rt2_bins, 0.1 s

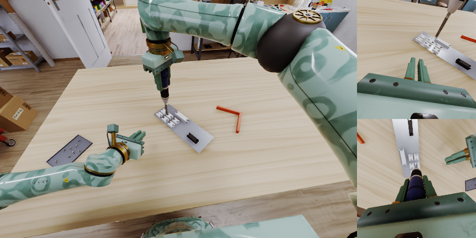R 578 -2 233, 0 0 -100, -73 69 0, 33. L 479 110 70, 80 -36 -49, -41 -91 0, 8. Base. Camera 179 -9 519, 62 -8 -78, -12 -99 0

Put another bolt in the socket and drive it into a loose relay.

0 135 127 122 128 128 137 202 127 146 126 134 145 133 234 128 128 128
